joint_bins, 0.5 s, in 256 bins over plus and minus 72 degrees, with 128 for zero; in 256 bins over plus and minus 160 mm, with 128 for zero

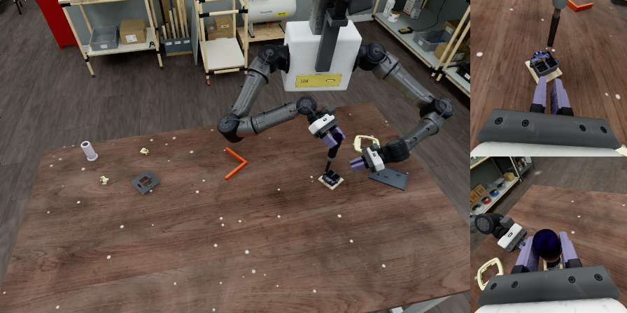R joints 61 32 -58 130 33 -70 -134, 496 -15 1003, 70 58 -42, 64 -77 0, 37. L joints 55 49 -69 107 112 -43 127, 486 101 837, 5 -87 -48, -100 -5 0, 12. Torso joints 219. Base. Camera 1284 -388 1824, -66 -1 -75, 1 100 -2

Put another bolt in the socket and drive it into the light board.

126 129 127 128 126 129 128 3 130 125 128 128 128 125 128 32 128 128 128 128
